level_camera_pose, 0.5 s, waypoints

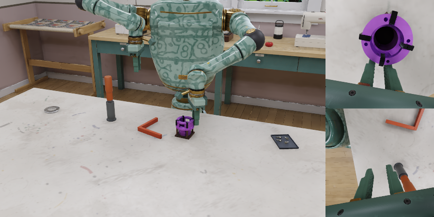R -126 463 1533, 1 100 0, -21 0 -98, 27. L 134 643 1331, -1 100 -1, -17 1 99, 18. Base. Camera 705, -1 40 92, 100 1 0
R468616633501600500479500402027 L533661583499600499483501599018 B500500500

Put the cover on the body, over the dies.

L535656583
